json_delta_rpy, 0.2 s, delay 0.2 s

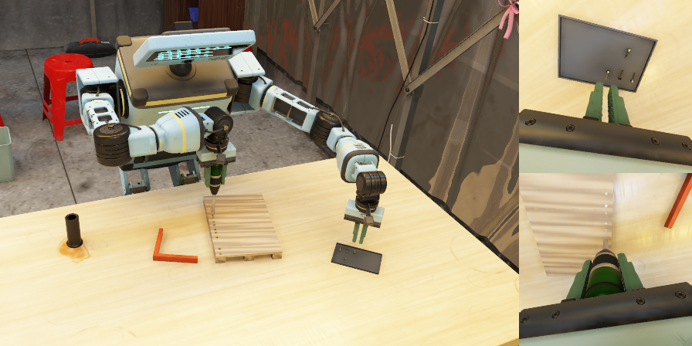R 379 31 172, 0 0 -100, 0 -100 0, 38. L 652 410 54, 0 0 -100, -67 -74 0, 10. Base. Camera 1734 -542 1150, -74 40 -54, 42 90 9

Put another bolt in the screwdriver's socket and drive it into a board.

{"right": {"position": {"x": -0.1, "y": -0.1, "z": -0.6}, "grip": 0.00}}
